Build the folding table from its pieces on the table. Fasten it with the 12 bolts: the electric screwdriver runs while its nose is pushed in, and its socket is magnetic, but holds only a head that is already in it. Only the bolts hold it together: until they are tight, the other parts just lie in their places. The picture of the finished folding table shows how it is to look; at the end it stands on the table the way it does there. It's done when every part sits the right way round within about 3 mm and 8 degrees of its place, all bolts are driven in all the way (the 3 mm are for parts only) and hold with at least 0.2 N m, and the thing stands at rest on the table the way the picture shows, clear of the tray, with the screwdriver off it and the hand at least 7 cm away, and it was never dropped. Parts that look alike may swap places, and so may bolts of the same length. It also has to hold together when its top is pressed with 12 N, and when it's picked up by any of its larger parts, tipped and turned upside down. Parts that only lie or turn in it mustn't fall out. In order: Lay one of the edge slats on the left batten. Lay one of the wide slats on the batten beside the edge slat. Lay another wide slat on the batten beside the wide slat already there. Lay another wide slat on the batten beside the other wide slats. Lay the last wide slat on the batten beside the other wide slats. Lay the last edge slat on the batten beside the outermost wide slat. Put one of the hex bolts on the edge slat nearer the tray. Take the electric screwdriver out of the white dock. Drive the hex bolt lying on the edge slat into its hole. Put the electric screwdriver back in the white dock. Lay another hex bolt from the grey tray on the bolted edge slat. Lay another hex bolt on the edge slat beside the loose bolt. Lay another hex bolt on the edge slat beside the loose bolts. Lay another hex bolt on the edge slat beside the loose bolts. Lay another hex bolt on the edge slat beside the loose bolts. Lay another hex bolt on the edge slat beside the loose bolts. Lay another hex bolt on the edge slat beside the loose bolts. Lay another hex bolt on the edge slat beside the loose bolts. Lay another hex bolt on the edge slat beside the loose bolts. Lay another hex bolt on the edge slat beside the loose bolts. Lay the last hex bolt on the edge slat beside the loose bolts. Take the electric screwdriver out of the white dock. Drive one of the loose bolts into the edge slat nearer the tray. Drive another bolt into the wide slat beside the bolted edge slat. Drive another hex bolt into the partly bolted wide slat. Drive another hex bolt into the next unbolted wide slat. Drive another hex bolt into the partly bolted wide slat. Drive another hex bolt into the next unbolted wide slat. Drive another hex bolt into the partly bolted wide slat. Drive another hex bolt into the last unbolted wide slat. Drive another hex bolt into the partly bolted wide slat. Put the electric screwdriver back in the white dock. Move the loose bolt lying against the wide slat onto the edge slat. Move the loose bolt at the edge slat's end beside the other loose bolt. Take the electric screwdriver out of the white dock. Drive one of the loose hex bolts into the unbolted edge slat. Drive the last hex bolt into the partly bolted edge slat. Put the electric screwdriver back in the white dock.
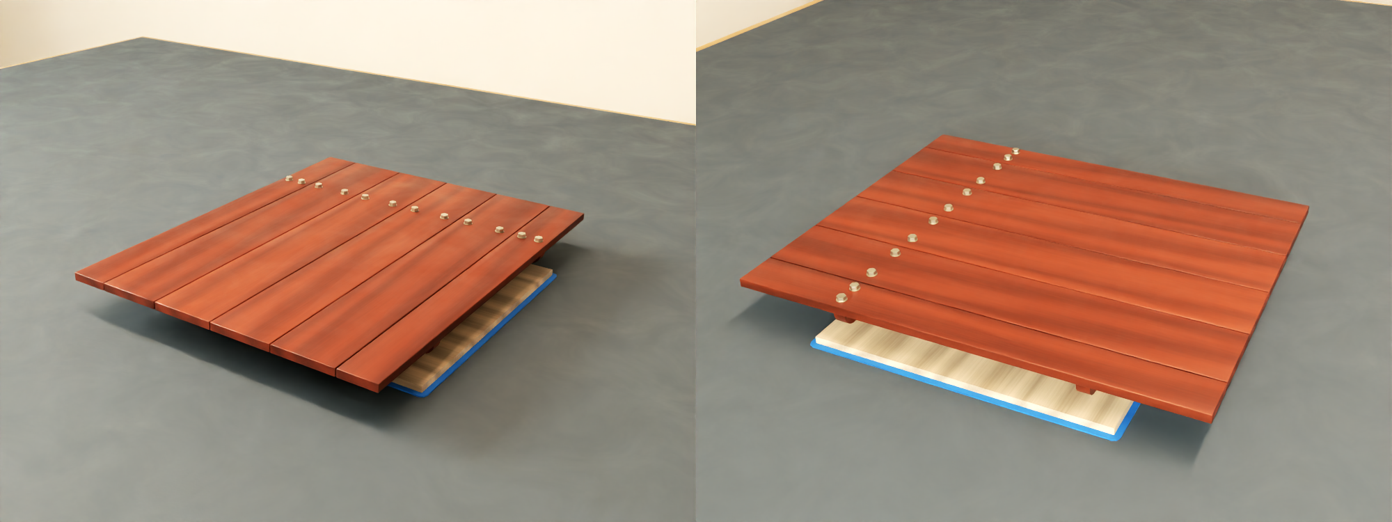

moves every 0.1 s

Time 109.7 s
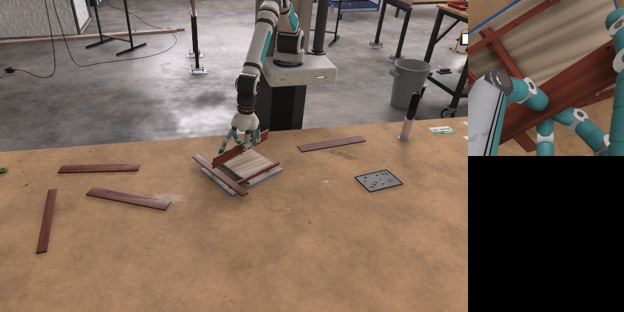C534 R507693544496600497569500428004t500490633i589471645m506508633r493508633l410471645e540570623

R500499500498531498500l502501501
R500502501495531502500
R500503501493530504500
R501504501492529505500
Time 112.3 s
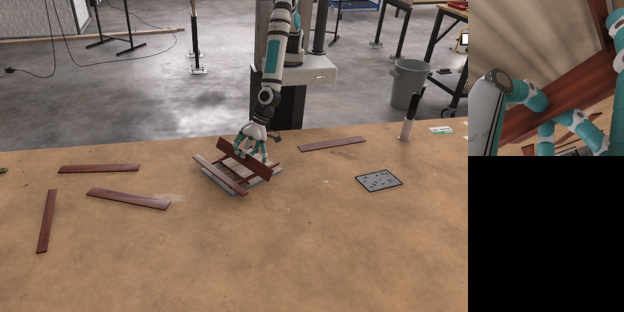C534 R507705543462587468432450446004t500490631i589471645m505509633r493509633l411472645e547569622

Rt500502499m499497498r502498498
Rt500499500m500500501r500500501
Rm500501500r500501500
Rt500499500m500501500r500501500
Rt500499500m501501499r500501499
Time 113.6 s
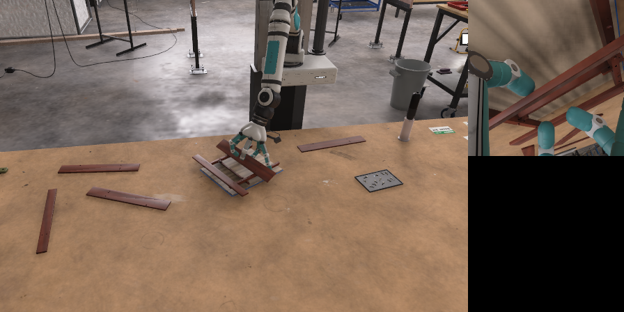C534 R507706543462587469432450446045t500469633i611464630m518524632r483524633l390464631e547569621

hold
R499499500i501500499
hold
hold
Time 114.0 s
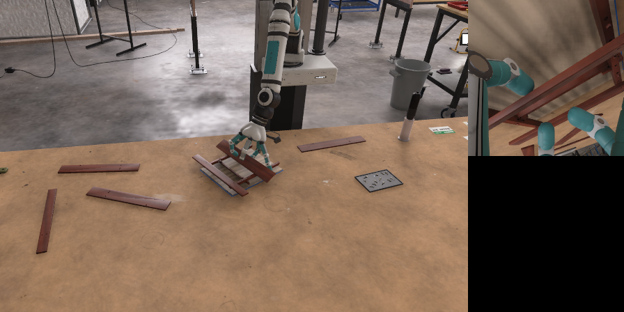C534 R507706543462587469432450446046t500468633i613463629m518525633r482525633l388463630e547569621

hold
R499499501
hold
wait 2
R501502502
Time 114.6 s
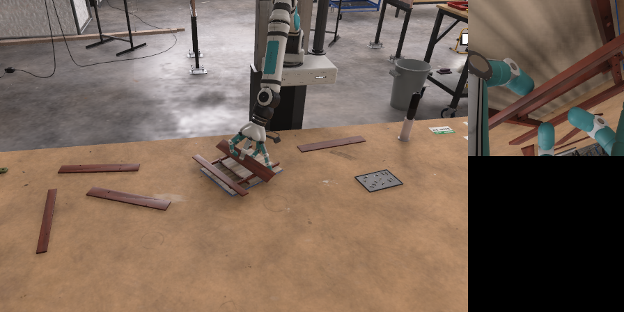C534 R506706543462587468432450446046t500468633i613463629m518525633r482525633l388463630e547569621

R503506503
R503509503
R502509503
R502508503
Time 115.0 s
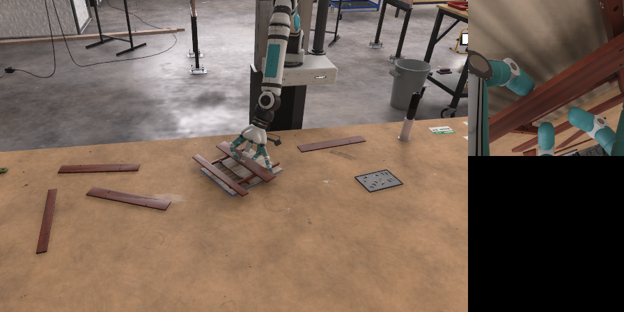C534 R508710544462587469432450446046t500468633i613463629m518525633r482525633l388463630e547571620

R502507503
R505505504
R508502507
R510499509
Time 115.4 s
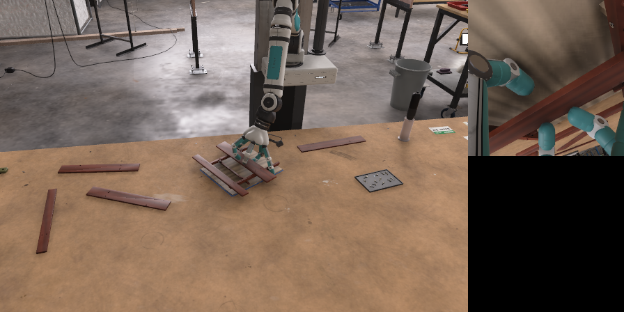C534 R510712546462587469432450446047t500468633i613463629m518525633r482526633l388463630e547572619

R510498509
R508493507r499498499
R505487504
R502483503
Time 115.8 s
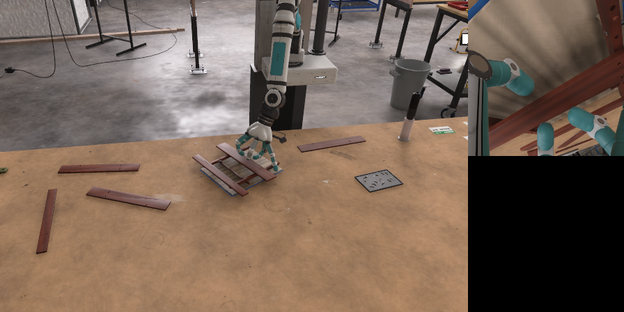C534 R513708548462587468432450446046t500469633i613463629m518525633r481525632l388463630e550569622

R501482502501500499500r500501500
R500485502503500497500r500501500
R499489501504500495500
R499493501506501493500
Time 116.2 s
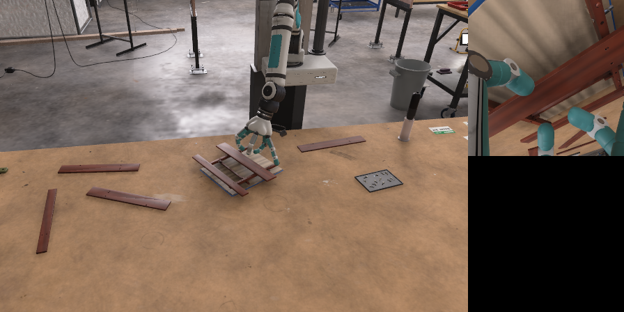C534 R513703549466590472430456444047t500469633i613463629m518525633r481525632l388463630e550565626

R500494501507501491500
R500494501507500490500
R499494501508499489500
R500493500510500488500
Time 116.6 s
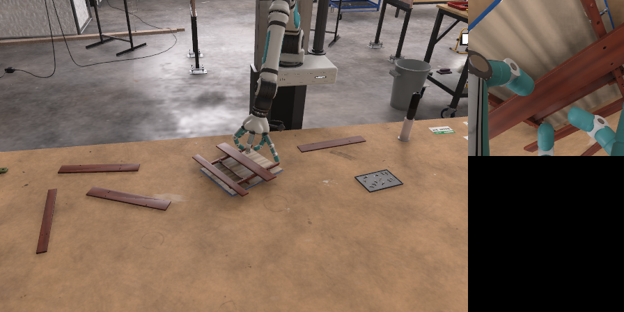C534 R513700549479596483425473440047t500469633i613463629m518525633r481525632l388463630e547565626

R501493500511500486500
R501493500511500486500
R500494501509500488500
R500495501506500491500
